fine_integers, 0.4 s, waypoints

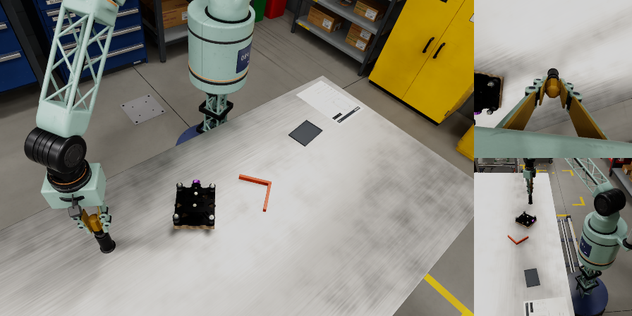R 178 -940 151, 0 0 -100, -78 -63 0, 32. Base. Camera 684 -1148 1011, -26 59 -76, 86 51 9
17776,-94027,15057,-28308,13592,85,3242,0,0,0

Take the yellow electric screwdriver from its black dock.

17778,-94032,15912,-28285,13581,91,0,1,2,0
